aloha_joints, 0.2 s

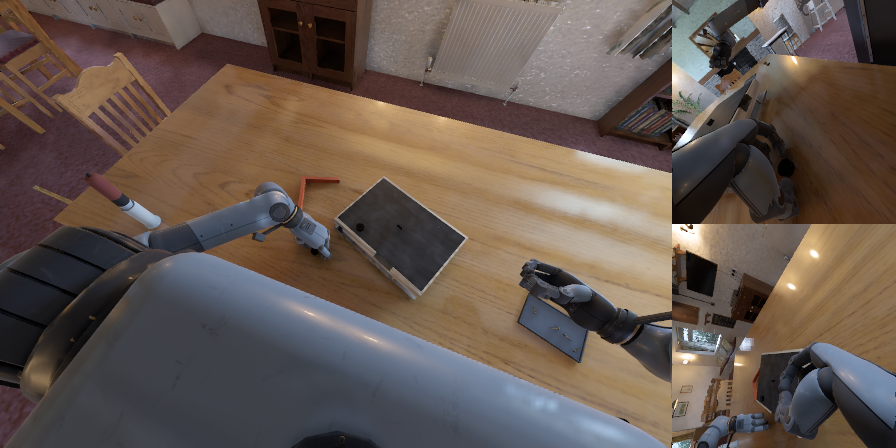R joints -32 39 24 120 116 -74 45, 363 -289 193, -8 100 5, 81 9 -58, 0, tips 17 39 108, 24 50 109, 6 44 72, -13 41 64. L joints -11 54 -27 127 72 -62 -60, 323 171 1, 0 -3 -100, 3 100 -3, 16, tips 17 -24 108, 26 -69 109, 6 -44 75, -13 -41 66. Torso joints 674. Base. Head 21 62. Camera 110 23 650, 44 17 -88, 36 -93 0
[-0.196, 0.944, -0.476, 2.213, 1.255, -1.089, -1.051, 0.16, 0.017, -0.024, 0.108, 0.026, -0.069, 0.109, 0.006, -0.044, 0.075, -0.013, -0.041, 0.066, -0.554, 0.683, 0.419, 2.086, 2.023, -1.287, 0.779, 0.00, 0.017, 0.039, 0.108, 0.024, 0.050, 0.109, 0.006, 0.044, 0.072, -0.013, 0.041, 0.064, 0.674, 0.000, 0.000, 0.000, 0.366, 1.086]

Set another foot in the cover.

[-0.190, 0.938, -0.485, 2.203, 1.249, -1.086, -1.054, 0.17, 0.017, -0.024, 0.108, 0.025, -0.069, 0.109, 0.006, -0.044, 0.075, -0.013, -0.041, 0.066, -0.552, 0.683, 0.418, 2.084, 2.023, -1.287, 0.779, 0.00, 0.018, 0.041, 0.107, 0.024, 0.049, 0.108, 0.006, 0.044, 0.072, -0.013, 0.041, 0.064, 0.674, 0.000, 0.000, 0.000, 0.366, 1.086]
